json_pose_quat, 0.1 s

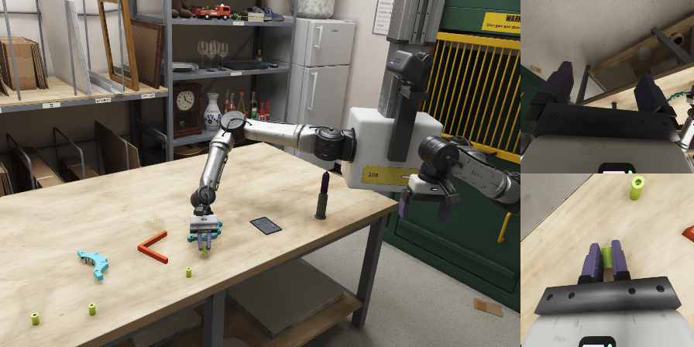R 294 -653 45, 70 14 -70, 20 -98 0, 16. L 514 -47 336, -1 0 -100, 0 -100 0, 94. Base. Camera 1490 -499 834, -92 1 -39, -2 100 7
{"right": {"position": [0.294, -0.653, 0.045], "rotation": [0.038, -0.919, -0.093, -0.382], "gripper": 0.016}, "left": {"position": [0.514, -0.047, 0.336], "rotation": [0.001, -1.000, 0.002, 0.004], "gripper": 0.094}, "base": [0.000, 0.000, 0.000]}

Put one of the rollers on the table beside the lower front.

{"right": {"position": [0.293, -0.653, 0.042], "gripper": 0.000}}
